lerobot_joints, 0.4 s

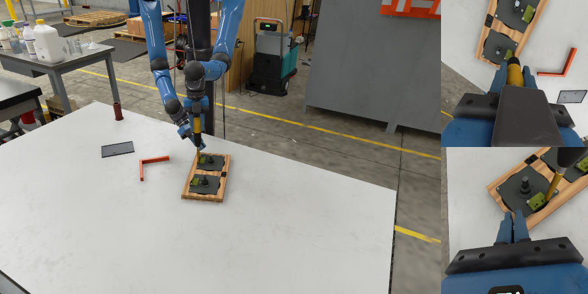R joints -25 14 66 36 -44 128, 561 104 58, 40 63 -67, 85 -53 1, 8. L joints -13 35 73 -4 -101 25, 650 104 208, 13 3 -99, 24 -97 0, 31. Torso joints 734. Base. Camera 1657 290 791, -83 -8 -55, -9 100 1
{"right_j1.pos": -24.5, "right_j2.pos": 14.2, "right_j3.pos": 66.3, "right_j4.pos": 36.4, "right_j5.pos": -43.7, "right_j6.pos": 127.6, "right_grip.pos": 8, "left_j1.pos": -12.5, "left_j2.pos": 35.3, "left_j3.pos": 73.3, "left_j4.pos": -3.6, "left_j5.pos": -101.3, "left_j6.pos": 25.3, "left_grip.pos": 33, "t1.pos": 734.5, "forward.pos": 0.0, "left.pos": 0.0, "turn_left.pos": 0.0}

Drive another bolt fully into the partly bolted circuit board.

{"right_j1.pos": -24.5, "right_j2.pos": 14.2, "right_j3.pos": 66.4, "right_j4.pos": 36.4, "right_j5.pos": -43.7, "right_j6.pos": 127.7, "right_grip.pos": 9, "left_j1.pos": -12.6, "left_j2.pos": 34.4, "left_j3.pos": 74.9, "left_j4.pos": -4.1, "left_j5.pos": -101.6, "left_j6.pos": 25.2, "left_grip.pos": 0, "t1.pos": 734.4, "forward.pos": 0.1, "left.pos": 0.0, "turn_left.pos": 0.0}
